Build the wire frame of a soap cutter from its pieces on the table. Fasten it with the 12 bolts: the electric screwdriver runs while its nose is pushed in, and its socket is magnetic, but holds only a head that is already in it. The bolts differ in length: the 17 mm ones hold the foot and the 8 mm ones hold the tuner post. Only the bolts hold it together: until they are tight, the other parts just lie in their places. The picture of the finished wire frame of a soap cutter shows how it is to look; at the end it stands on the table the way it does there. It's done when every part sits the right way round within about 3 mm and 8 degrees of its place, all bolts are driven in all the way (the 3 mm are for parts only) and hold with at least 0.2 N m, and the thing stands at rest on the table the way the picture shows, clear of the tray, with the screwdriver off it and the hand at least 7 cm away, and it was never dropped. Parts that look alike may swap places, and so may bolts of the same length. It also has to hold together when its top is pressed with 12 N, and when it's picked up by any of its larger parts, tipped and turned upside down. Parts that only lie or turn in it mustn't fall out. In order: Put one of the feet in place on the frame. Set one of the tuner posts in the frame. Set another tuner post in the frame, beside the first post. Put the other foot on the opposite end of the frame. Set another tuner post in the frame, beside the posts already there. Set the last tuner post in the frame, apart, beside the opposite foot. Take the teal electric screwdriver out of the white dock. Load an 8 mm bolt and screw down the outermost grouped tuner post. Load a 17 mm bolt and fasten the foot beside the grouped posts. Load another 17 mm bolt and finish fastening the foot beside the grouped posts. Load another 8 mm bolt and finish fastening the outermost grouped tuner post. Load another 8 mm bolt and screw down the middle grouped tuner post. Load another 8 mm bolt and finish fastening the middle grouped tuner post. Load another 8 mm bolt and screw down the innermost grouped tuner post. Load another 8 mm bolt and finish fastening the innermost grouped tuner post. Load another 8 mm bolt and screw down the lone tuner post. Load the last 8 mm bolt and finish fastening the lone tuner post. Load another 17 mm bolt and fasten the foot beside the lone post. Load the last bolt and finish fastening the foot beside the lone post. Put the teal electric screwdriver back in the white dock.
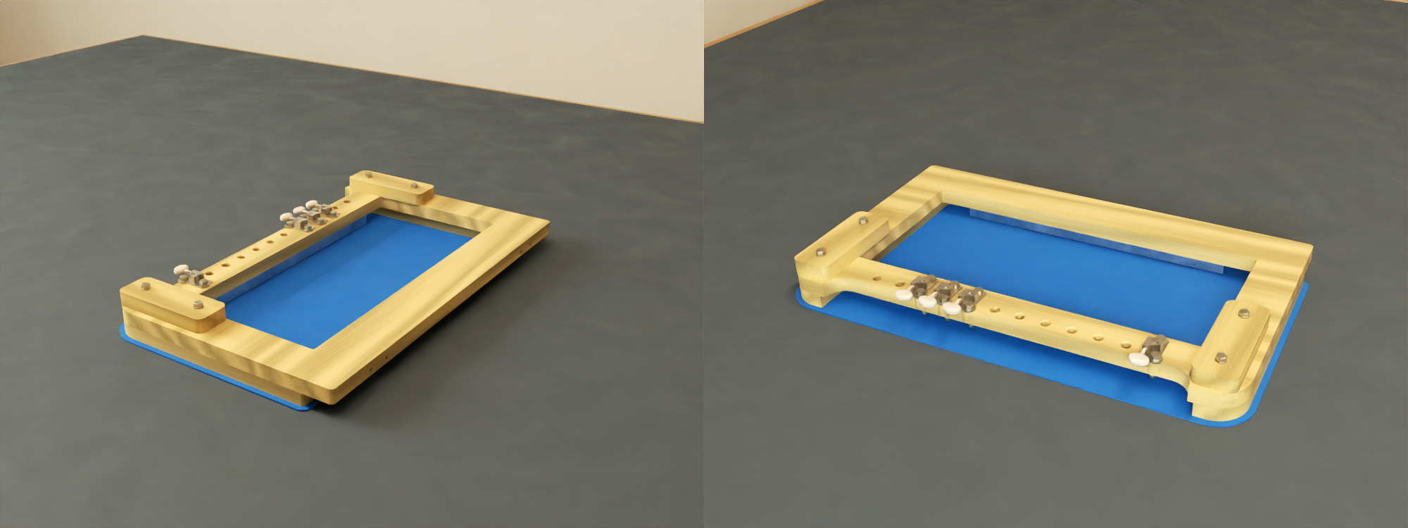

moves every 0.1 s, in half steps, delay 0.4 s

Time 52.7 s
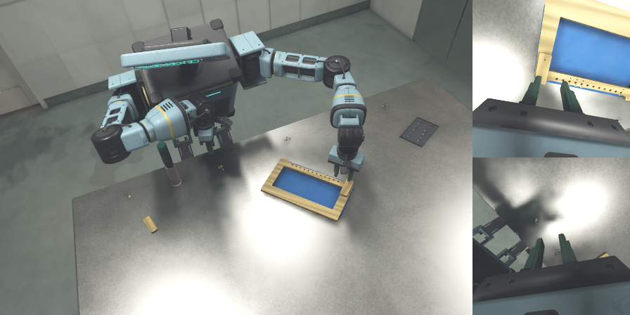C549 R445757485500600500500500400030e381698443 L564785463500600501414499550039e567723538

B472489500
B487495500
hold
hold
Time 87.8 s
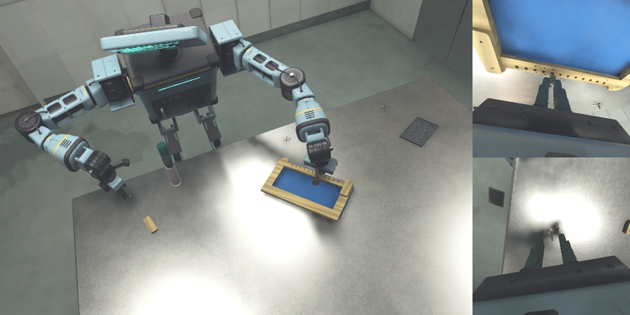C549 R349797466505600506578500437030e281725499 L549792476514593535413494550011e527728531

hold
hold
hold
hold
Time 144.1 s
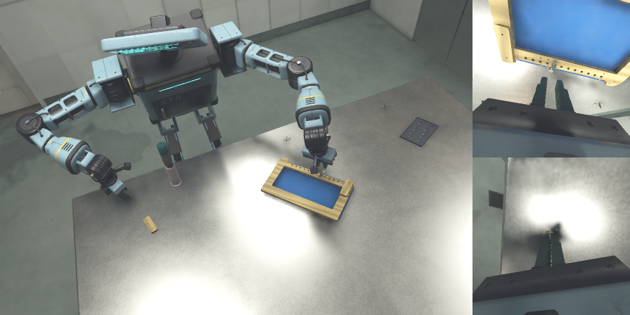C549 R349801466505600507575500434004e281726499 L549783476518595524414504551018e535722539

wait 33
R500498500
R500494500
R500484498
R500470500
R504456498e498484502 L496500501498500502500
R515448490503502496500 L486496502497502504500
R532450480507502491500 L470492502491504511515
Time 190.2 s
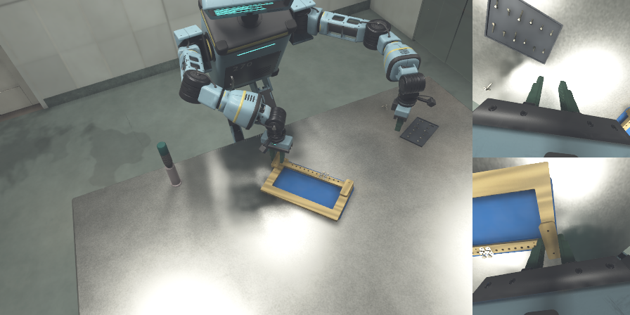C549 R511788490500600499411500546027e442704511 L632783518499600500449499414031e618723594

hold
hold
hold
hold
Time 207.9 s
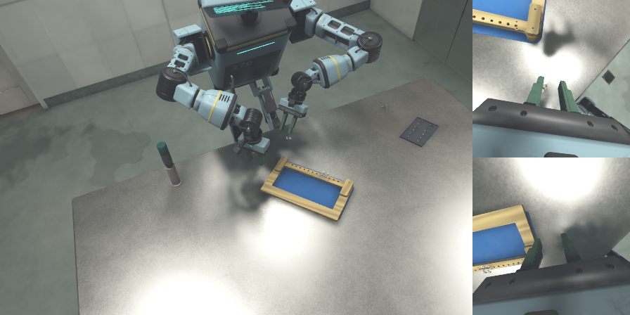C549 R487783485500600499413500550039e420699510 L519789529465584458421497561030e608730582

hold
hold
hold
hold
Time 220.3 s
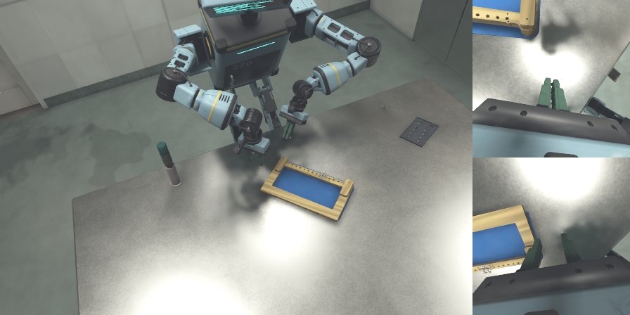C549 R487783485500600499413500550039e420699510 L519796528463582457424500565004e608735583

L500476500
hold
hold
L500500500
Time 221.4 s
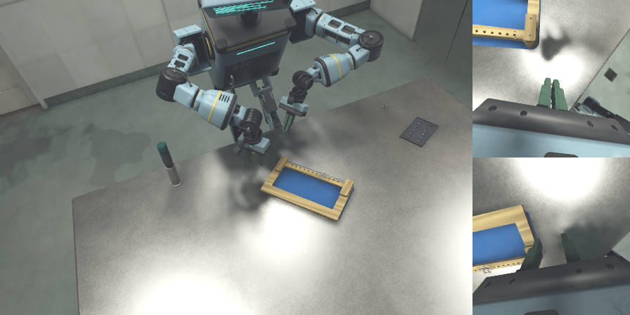C549 R487783485500600499413500550039e420699510 L518786529463582457424500565004e609729582

B501512500
B501515500
B502518500
B502520500
B502523500
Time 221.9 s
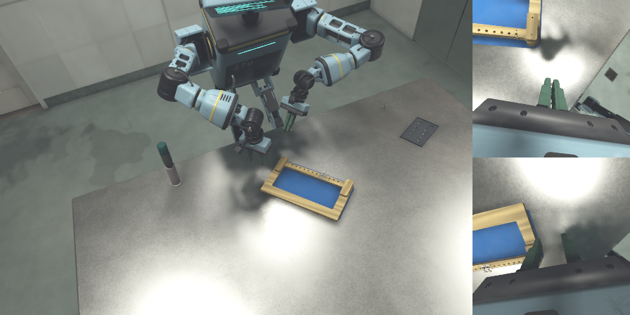C549 R490783486500600499413500550039e423699511 L521786529463582457424500565004e612729583

B502525500
B502528500
B503530500
B503532500
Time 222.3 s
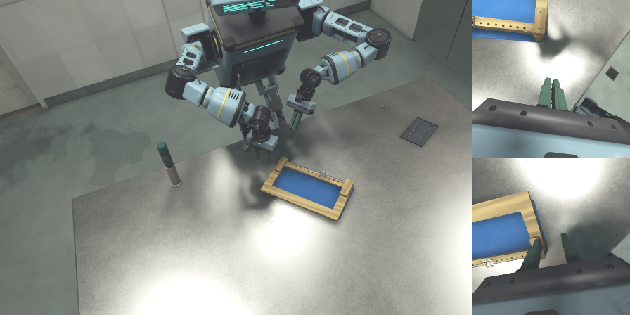C549 R496783487500600499413500550039e429699513 L528786531463582457424500565004e618729584

B503533500
B503535500
B504537500
B504538500
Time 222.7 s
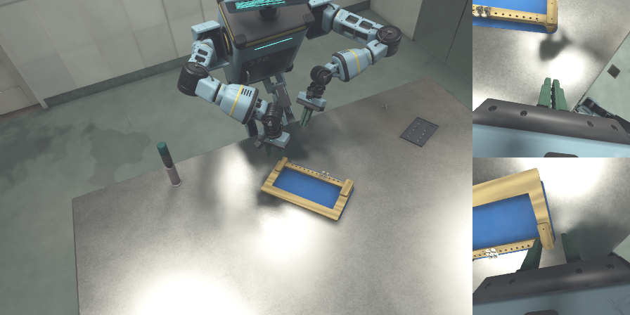C549 R509783491500600499413500550039e443699517 L541786535463582457424500565004e633729588

B503539500
B503539501
B504540501
B504540500
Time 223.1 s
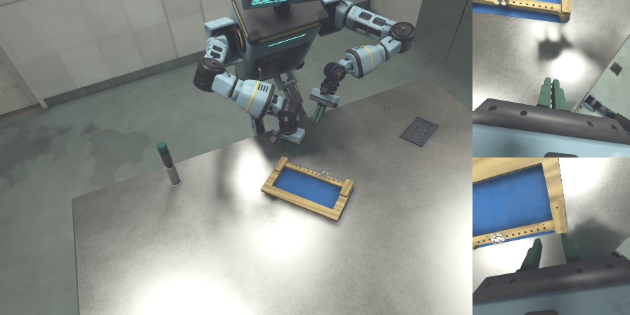C549 R522783494500600499413500550039e455699520 L553786538463582457424500565004e644729591

B504540500
B504540500
B503539500
B503538500
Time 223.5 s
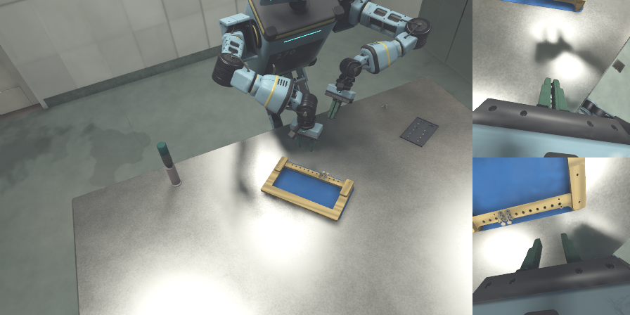C549 R539783499500600499413500549039e471699524 L570786543463582457424500565004e661729596

B503537500
B504536500
B504535500
B503533500
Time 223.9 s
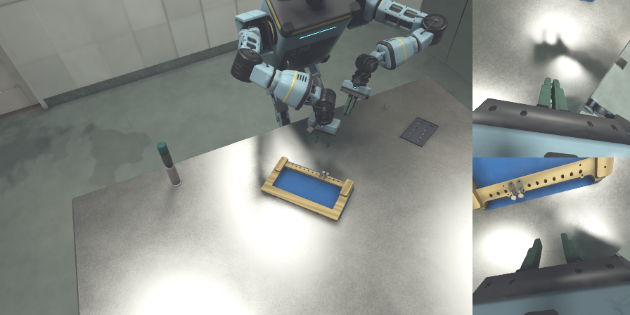C549 R555783503500600499413500550039e488699529 L587786547463582457424500565004e677729600

B502531500
B502529500
B503527500
B503525500
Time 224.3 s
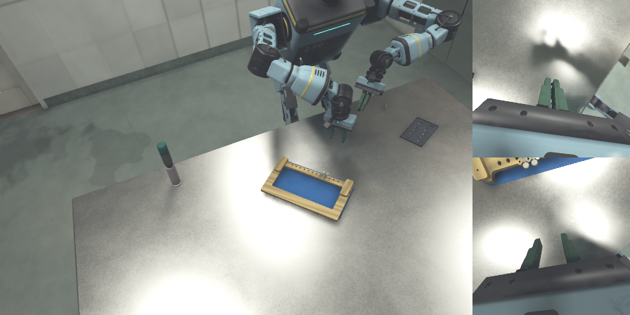C549 R572783508500600499413500550039e507699533 L604786551463582457424500565004e696729605

B502522500
B502519500
B501516500
B501514500
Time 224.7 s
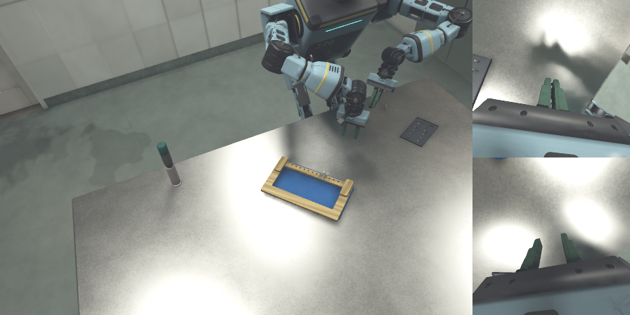C549 R584783511500600499413500550039e518699536 L616786555463582457424500565004e707729608

B501511500
B501508500
hold
hold
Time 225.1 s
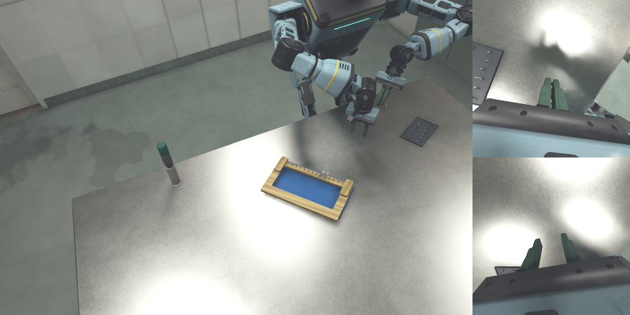C549 R591783513500600499413500550039e524699538 L623786556463582457424500565004e713729610

hold
hold
hold
hold
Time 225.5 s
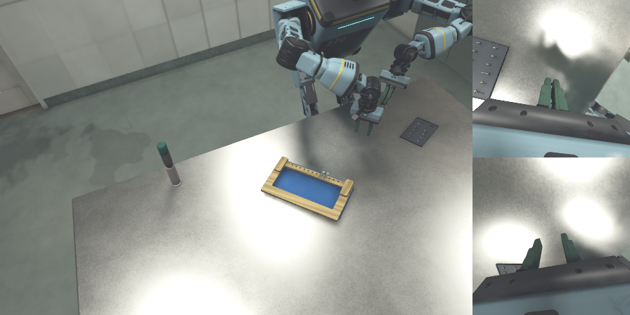C549 R595783514500600499413500550039e527699539 L626786557463582457424500565004e717729611

hold
hold
hold
hold
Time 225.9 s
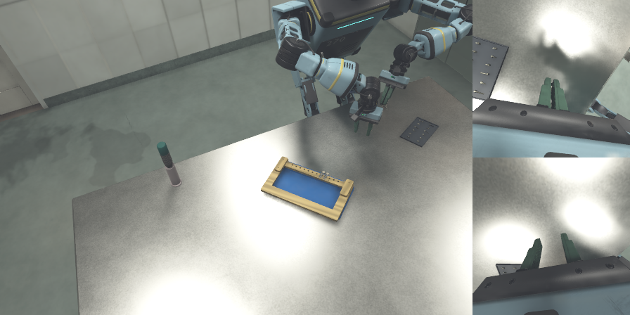C549 R594783514500600499413500550039e527699539 L626786557463582457424500565004e716729611

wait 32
L500500500500498502500
L502498498505492507500
L501494496510484517500
L503488494518472532500
R500500502500498498500 L505484491526460543500
R505496505501492494500 L507480489533454550500
R507488511502484488494 L507478489537452554500
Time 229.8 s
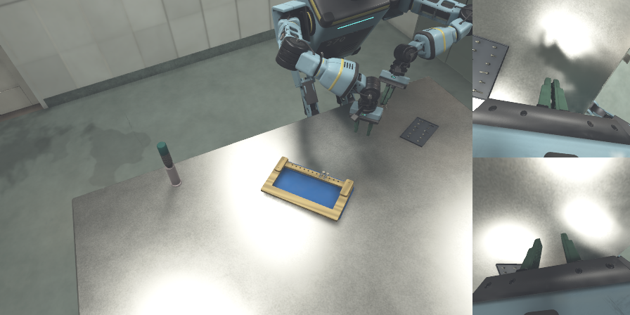C549 R594783514500600499413500550039e527699539 L626786557462582457422497563004e717729611

R512478517505472477500 L509476489544450557500e516516532
R517470524506462469500 L508478487548450558500
R520462532505452459500 L508478487552452558500
R523458535502444451500 L508478487556454557500
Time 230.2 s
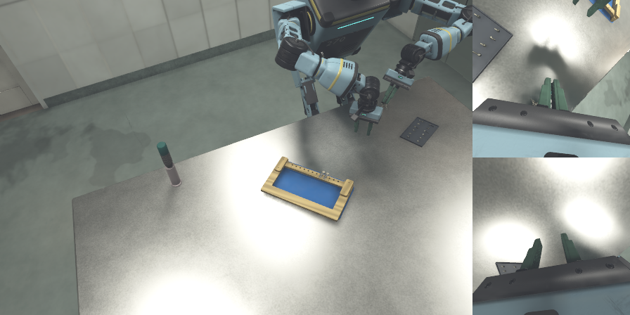C549 R595782514502600500412502547039e526700539 L627783555450577460414464536004e720734617

R524456533497444448500 L510476487555460553500
R524458533493448446500e441536514 L509476489557464551500e504512514
R524456533487450445500 L509476489561466551500
R525454535482450442500 L510474487567468550500
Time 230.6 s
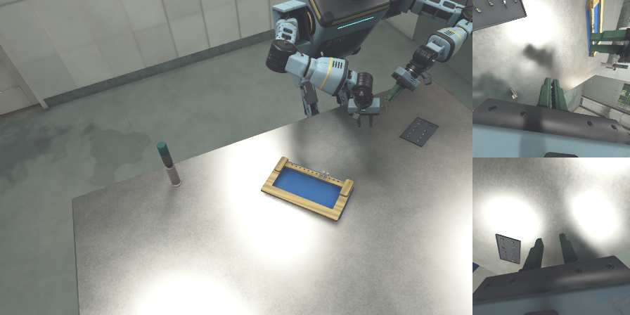C549 R599775520527596508405525517033e511704541 L629777552432564464439424480004e723739625

R525452535478452440500 L511476489571470551500
R523452535476458441500 L509474489573474549500
R523456535474464443500 L509474491575478547500e496510497
R526466533477470450500 L509474489575480547500
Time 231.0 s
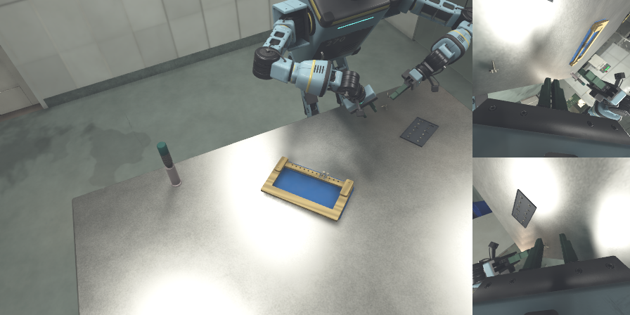C549 R604767527554583517419556484033e502710543 L631772550421552469475425439004e724741627

R534482528483480462500 L500478488570484541500
R542494525486488472500e515530494 L490484487561490535500
R543506521492492485500 L480492486544494525500
R539514517 L472500489526496515500e480520482
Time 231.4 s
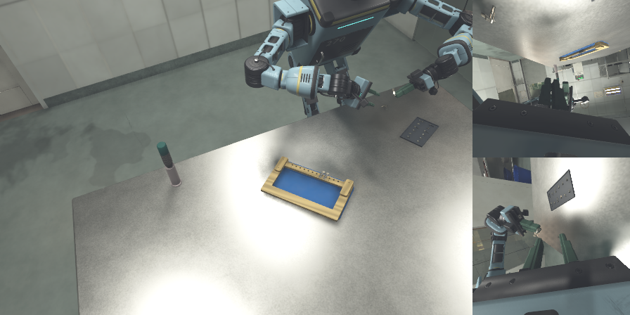C549 R609757535577558526459577452033e494722547 L633767548410536476512467406004e723745627

R530514512500500498500 L473504491513498506500
R519510508 L477504495
L486504498
R502502500
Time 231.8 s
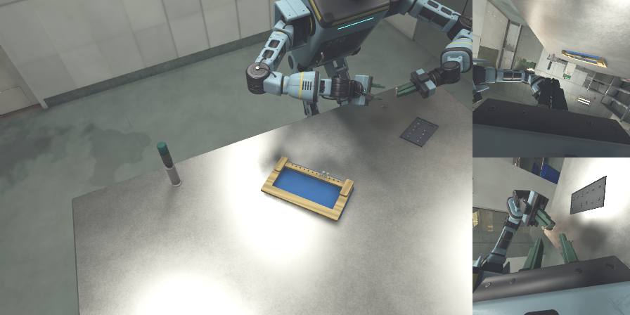C549 R617755540585543530482578440033e496729546 L631763545404522481523515404004e720748623

hold
hold
hold
hold
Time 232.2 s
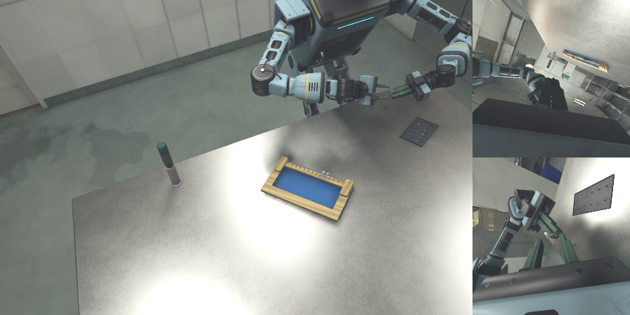C549 R621757542585542531483578440033e500730544 L627764543404520481523522405004e717750621

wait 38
R502502502
R506502503
R508504503502500498500
R512506502
R515508504501502496500
R515508504
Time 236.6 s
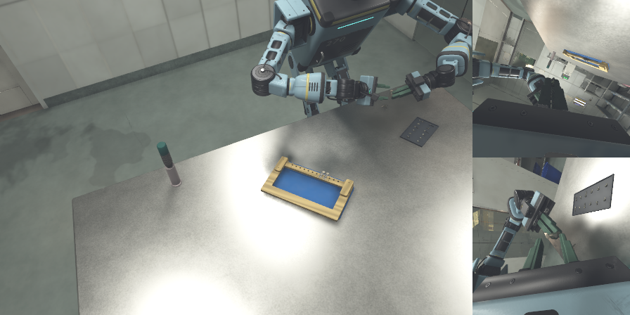C549 R622757542585543530482578440033e500730544 L627764543404520481523521405004e717750621

R513508504501502496500
R511506505
R508504503
hold
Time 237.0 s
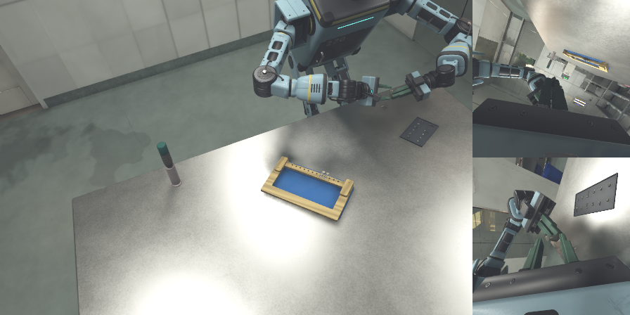C549 R624759543586540530484579441033e502732544 L627764543404520481523521405004e717750621

hold
hold
hold
R502502500500500500467
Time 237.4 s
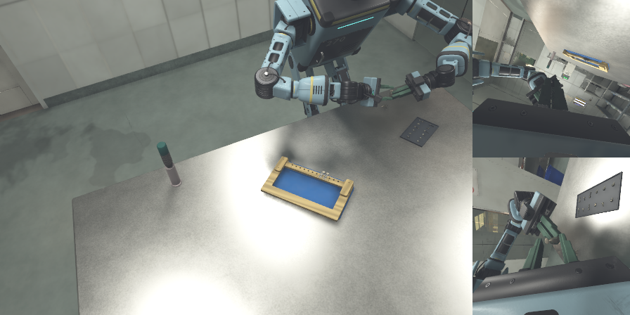C549 R626760543587539530485580441033e503733543 L627764543404520481523521405004e717750621

hold
hold
hold
hold
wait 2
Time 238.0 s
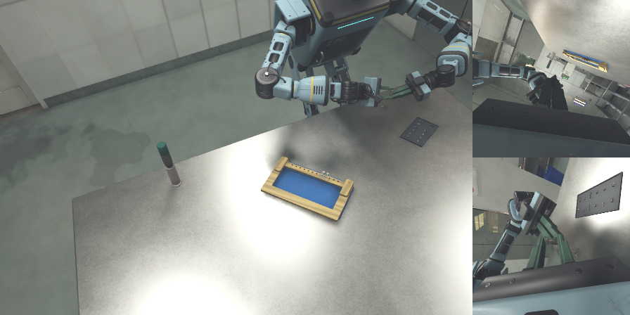C549 R626760543587539530485580441024e503733543 L627764543404520481523522405004e717750621

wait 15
L500500500500500500514
L500500500500500500513
hold
R500498500 L500500500
hold
R494496499 L504500499
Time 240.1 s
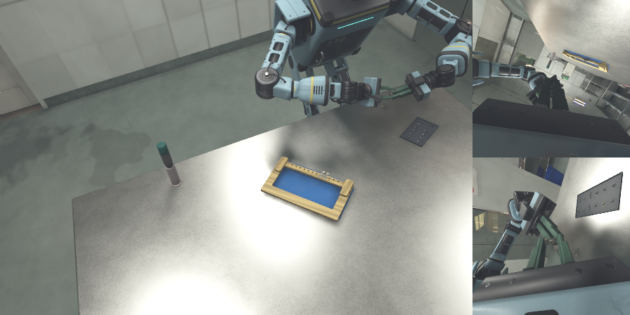C549 R626760543587539530485580442024e503733543 L627764544404520481523521405018e717750621

R487496496 L512498500
R474496485498500502500 L525494505
R462500475495500509500 L536492510498500498503
R450508460492498517500e476472505 L542494515491498493500
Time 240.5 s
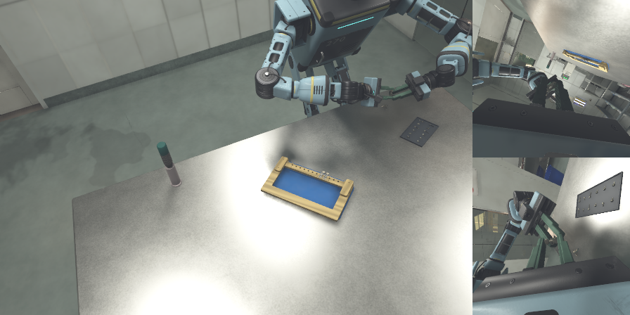C549 R626760543587539530485580441024e503733543 L627764543404520481523521405017e717750621

R442516445489498524500 L543500519484496484500
R436524430486498530500 L531512520472496471500
R431528420482496535500 L515520520462494458500
R425532419483496537500e503466496 L499530520459494449500
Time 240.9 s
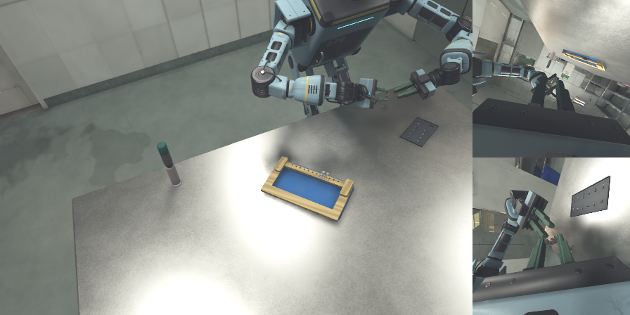C549 R620760540585543529481577440024e499732545 L633763545404521480524520405020e719749624

R425532421483496537500 L491530521459496445500
R436526430484496532500 L490526519463500448500e512434498
R448522442487496528500 L492522519468504452500
R453520446489496526500 L494524517472504453500
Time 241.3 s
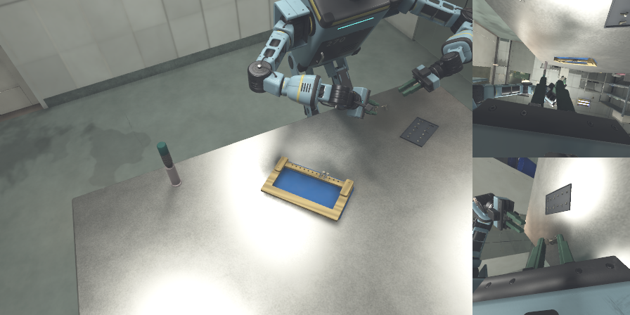C549 R606765524573564525467564431024e497726545 L638766549413538470529492405020e725744631

R446526442489496528500 L493528521473506449500
R441524433486496530500 L492524519473508443500
R434526426484496534500 L493528521473510435500e480486454
R427528419485496538500 L495530521475514429500
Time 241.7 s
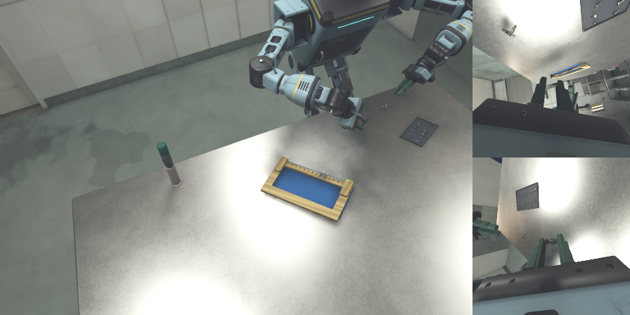C549 R591771508554582519455547424024e500720544 L636773554433560456517455412020e728730631

R427526415485494538500e546484484 L495530523481516428500
R429526416485494538500 L495528523485516431500
R431528422486494536500 L495524525491516431500e432474410
R435534432488494532500 L496524529497518426500
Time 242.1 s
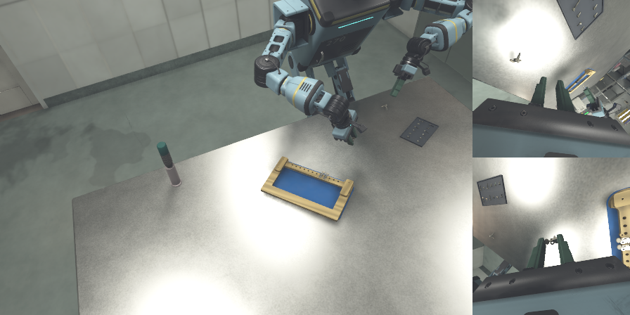C549 R579776495535593512450530419024e503718542 L634778558457574448489439422020e726728625

R451536448489496524500 L497528527499518430500e406474409
R471536465492498515500 L497534523503516441500
R488532481497498508500 L498536516505510457500
R497524494 L498536512505506473500
